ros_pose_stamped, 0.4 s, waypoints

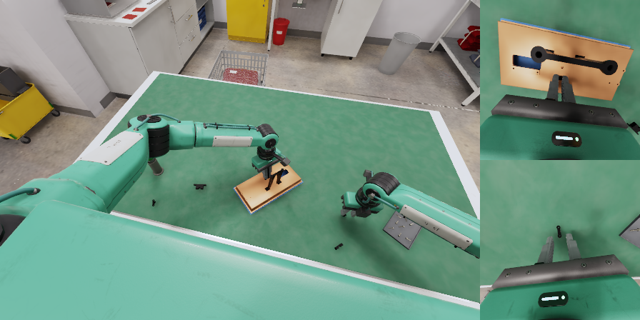R 479 -320 43, 0 1 -100, 8 -100 -1, 26. L 570 5 44, -14 -15 -98, -71 70 -1, 8. Base. Camera 126 15 770, 56 14 -82, 23 -97 0
right_pose: {position: {x: 0.4794, y: -0.3198, z: 0.0433}, orientation: {x: -0.999, y: -0.039, z: -0.001, w: 0.003}}
right_gripper: {position: 0.0264}
left_pose: {position: {x: 0.5699, y: 0.0050, z: 0.0443}, orientation: {x: 0.385, y: -0.917, z: 0.042, w: 0.094}}
left_gripper: {position: 0.0075}
base: {forward: 0.0000, left: 0.0000, turn_left: 0.000}

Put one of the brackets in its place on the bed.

right_pose: {position: {x: 0.4796, y: -0.3198, z: 0.0431}, orientation: {x: -0.999, y: -0.040, z: -0.001, w: 0.002}}
left_pose: {position: {x: 0.5704, y: 0.0060, z: 0.0443}, orientation: {x: 0.386, y: -0.917, z: 0.040, w: 0.093}}
left_gripper: {position: 0.0225}
